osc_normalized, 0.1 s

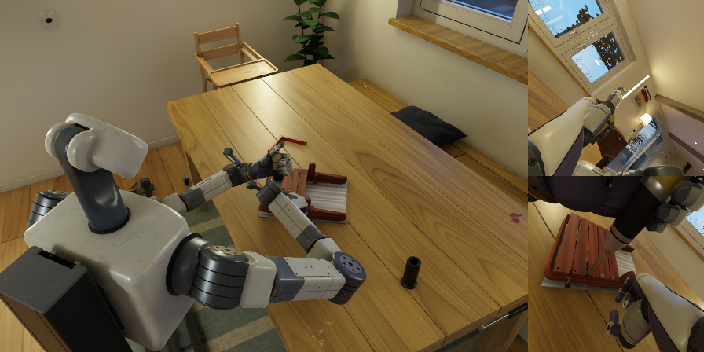R 577 -145 69, 1 1 -100, 97 -26 1, 7, tips 18 31 107, 18 63 107, 7 44 74, -10 41 66, -22 39 60. L 598 -120 260, -52 -82 23, -84 45 -29, 0, tips 68 -94 80, 22 -49 87, 5 -44 82, -11 -42 79, -29 -46 75. Base. Camera -293 -539 1037, 68 38 -63, 43 -90 -7

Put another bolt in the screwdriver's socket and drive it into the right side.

[0.000, 0.000, 0.000, 0.000, 0.000, 0.000, 0.85, 0.000, 0.000, 0.000, 0.000, 0.000, 0.000, 0.000, 0.000, 0.000, 0.000, 0.000, 0.000, 0.000, 0.000, 0.000, -0.001, -0.003, -0.002, 0.000, 0.000, 0.000, 1.00, 0.000, 0.000, 0.000, 0.000, 0.000, 0.000, 0.000, 0.000, 0.000, 0.000, 0.000, 0.000, 0.000, 0.000, 0.000, 0.000, 0.000, 0.000]
